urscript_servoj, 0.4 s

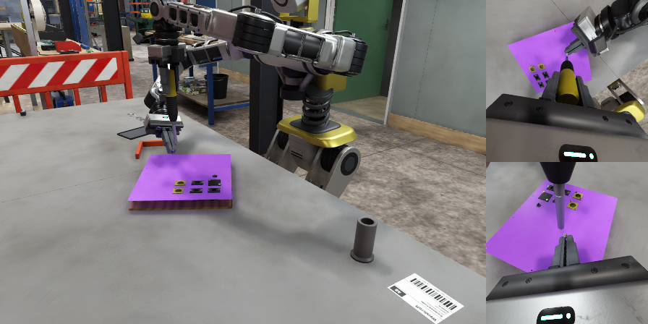R joints 71 54 -97 101 -52 32 -83, 442 -86 80, 12 81 -57, 98 0 21, 2. L joints 103 -1 -84 72 -80 99 14, 437 -69 268, 0 0 -100, -87 -50 0, 30. Torso joints 367. Base. Camera 836 921 485, -50 -77 -39, -84 55 0
servoj([1.2453, 0.9438, -1.6894, 1.7660, -0.8989, 0.5524, -1.4549]) # right
rq_move(251) # right
servoj([1.7915, -0.0134, -1.4731, 1.2511, -1.3879, 1.7316, 0.2402]) # left
rq_move(185) # left
set_torso([0.367])
set_base([0.000, 0.000, 0.0000])

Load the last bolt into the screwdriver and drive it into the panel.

servoj([1.2460, 0.9439, -1.6902, 1.7670, -0.8999, 0.5517, -1.4537]) # right
rq_move(255) # right
servoj([1.7822, -0.0304, -1.4815, 1.2227, -1.3979, 1.7224, 0.2259]) # left
rq_move(208) # left
set_base([0.000, 0.000, 0.0001])
